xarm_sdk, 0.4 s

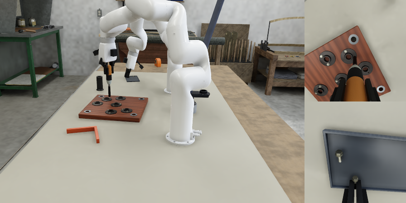R 400 -638 31, 28 9 -96, -32 95 0, 3. L 440 -93 197, 0 -1 -100, -57 -82 1, 31. Camera 164 1414 565, 2 -94 -34, -100 -3 2
right.set_servo_cartesian([399.6, -638.2, 31.0, -179.7, 16.8, -161.4])
right.set_gripper_position(29)
left.set_servo_cartesian([439.8, -93.4, 197.1, 179.4, -0.4, -34.4])
left.set_gripper_position(295)

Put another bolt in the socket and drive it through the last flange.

right.set_servo_cartesian([399.5, -634.8, 50.6, -180.2, 16.7, -161.8])
right.set_gripper_position(0)
left.set_servo_cartesian([439.9, -92.9, 191.8, 179.4, -0.4, -34.5])
left.set_gripper_position(187)
